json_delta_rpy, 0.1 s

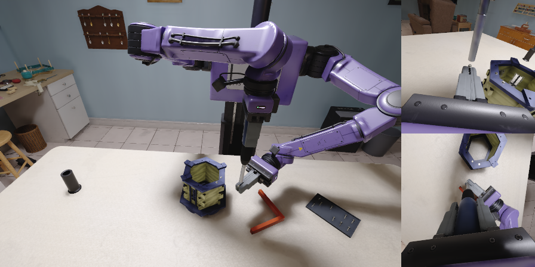R 475 -28 343, -1 0 -100, -100 -7 1, 35. L 470 -26 147, 69 -70 -19, -71 -71 0, 2. Base. Camera 889 -95 620, -82 -12 -56, -15 99 1

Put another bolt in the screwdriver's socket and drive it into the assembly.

{"right": {"position": {"x": 0.4, "y": -0.5, "z": -1.1}, "grip": 0.26}, "left": {"grip": 0.04}}
